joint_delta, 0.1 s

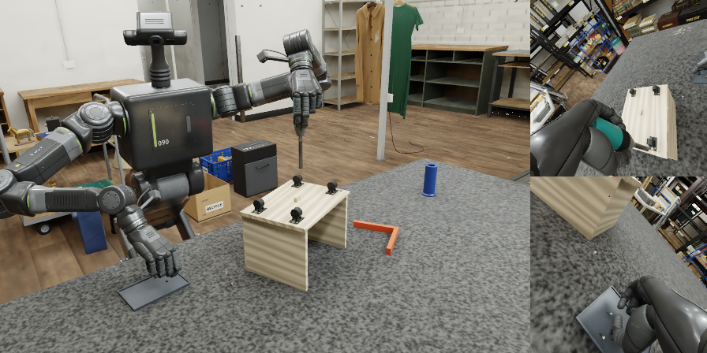R joints 54 62 -63 118 -132 57 -146, 464 -218 23, 0 0 -100, 91 41 0, 2, tips 18 35 106, 18 60 108, 6 43 74, -10 40 66, -21 39 60. L joints 116 55 -79 105 94 -78 24, 489 199 343, 1 -1 -100, -87 50 -1, 28, tips 15 -20 124, 23 -64 125, 7 -64 125, -10 -43 56, -22 -42 51. Torso joints 224. Base. Camera 1324 -484 600, -78 52 -35, 57 82 -4

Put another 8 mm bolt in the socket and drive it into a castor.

R497495495493501490486501t500501500i500500500m500500500r500500500l500500500 L501499501499501499500485t501475493i498510497m499514493r500500499l500500500 B500500500
